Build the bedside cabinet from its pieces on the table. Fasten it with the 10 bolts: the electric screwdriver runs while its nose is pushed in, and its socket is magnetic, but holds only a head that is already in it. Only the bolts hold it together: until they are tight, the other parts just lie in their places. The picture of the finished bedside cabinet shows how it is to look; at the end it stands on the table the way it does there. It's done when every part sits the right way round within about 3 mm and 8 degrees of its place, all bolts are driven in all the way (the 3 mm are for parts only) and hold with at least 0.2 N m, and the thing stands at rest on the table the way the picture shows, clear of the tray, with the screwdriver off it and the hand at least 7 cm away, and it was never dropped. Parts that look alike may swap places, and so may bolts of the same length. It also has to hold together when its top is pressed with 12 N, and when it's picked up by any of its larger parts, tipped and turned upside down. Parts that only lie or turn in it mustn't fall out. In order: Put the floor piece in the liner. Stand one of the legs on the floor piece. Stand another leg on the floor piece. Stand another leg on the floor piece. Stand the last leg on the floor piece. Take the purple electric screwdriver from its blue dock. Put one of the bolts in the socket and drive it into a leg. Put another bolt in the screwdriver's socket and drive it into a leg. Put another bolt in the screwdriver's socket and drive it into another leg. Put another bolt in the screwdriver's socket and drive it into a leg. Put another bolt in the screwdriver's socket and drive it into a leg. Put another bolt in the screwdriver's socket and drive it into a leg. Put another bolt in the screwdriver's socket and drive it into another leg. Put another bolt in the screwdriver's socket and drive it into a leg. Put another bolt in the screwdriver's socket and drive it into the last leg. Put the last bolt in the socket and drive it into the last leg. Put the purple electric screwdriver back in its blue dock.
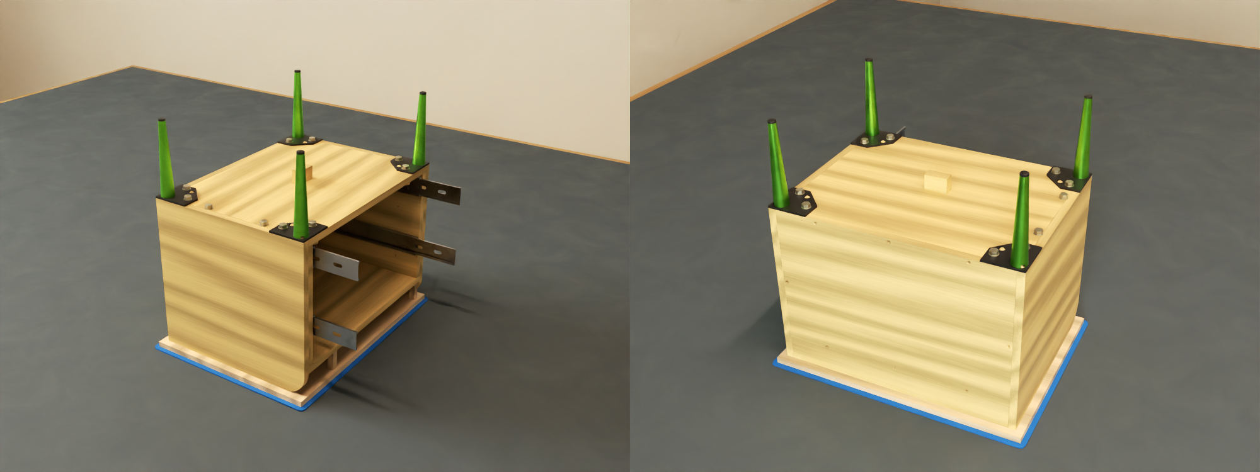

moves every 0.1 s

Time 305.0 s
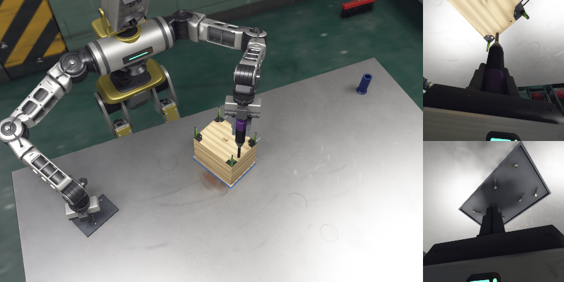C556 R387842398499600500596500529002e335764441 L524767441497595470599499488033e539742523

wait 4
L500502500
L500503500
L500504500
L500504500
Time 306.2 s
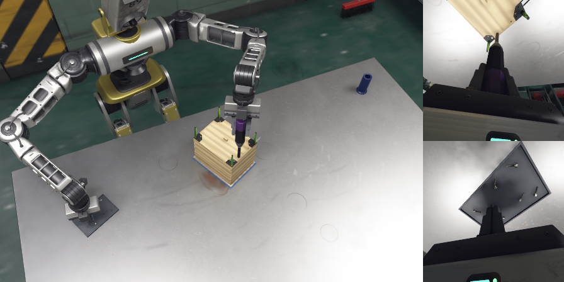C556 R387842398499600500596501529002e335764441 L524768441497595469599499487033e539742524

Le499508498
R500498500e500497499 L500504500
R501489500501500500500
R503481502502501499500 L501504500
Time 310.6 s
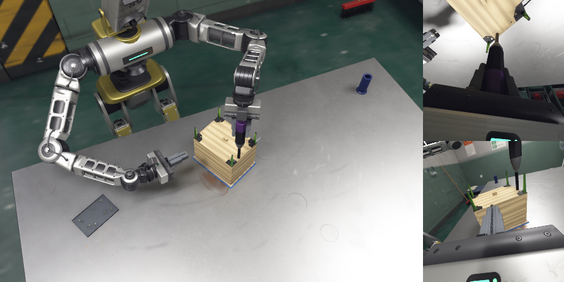C556 R477799442585509552553500415002e363786437 L524769441497595469599499488033e539744524

L500505499
hold
L500506499
hold
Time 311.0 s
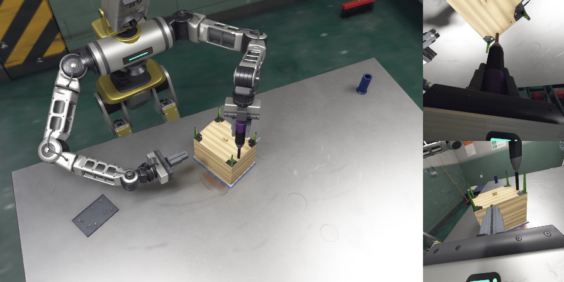C556 R477799442585509552553500415002e363786437 L524769441497595469599499488033e539744523

hold
hold
hold
hold
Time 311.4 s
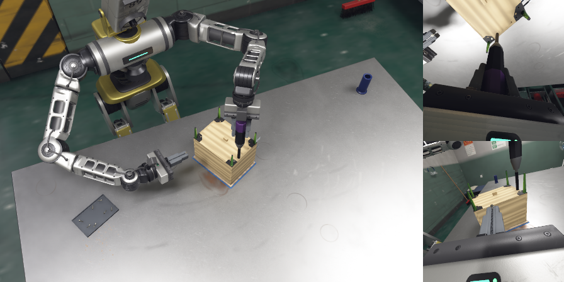C556 R477799442585509552553500415002e363786437 L524769441497595469599499488033e539744523

hold
hold
hold
hold
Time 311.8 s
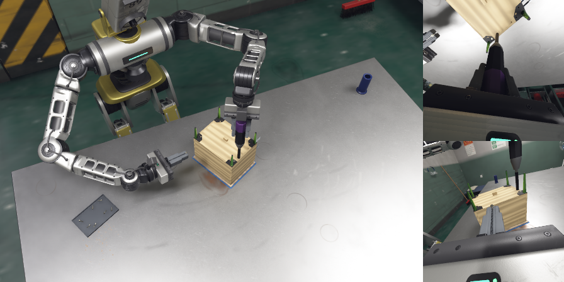C556 R477799442585509552553500415002e363786437 L524769441497595469599499488033e539744523

hold
hold
hold
hold
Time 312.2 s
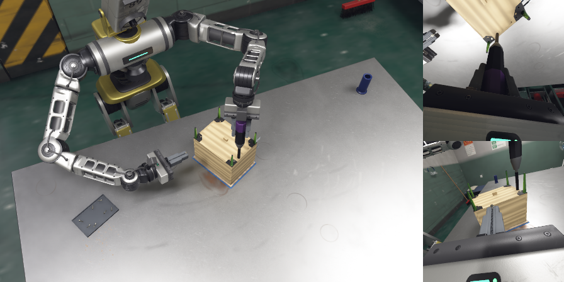C556 R477799442585509552553500415002e363786437 L524769441497595469599499488033e539744523

hold
hold
hold
hold
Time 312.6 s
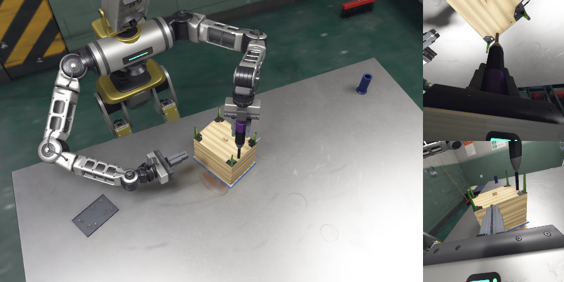C556 R477799442585509552553500415002e363786437 L524769441497595469599499488033e539744523

hold
hold
hold
hold
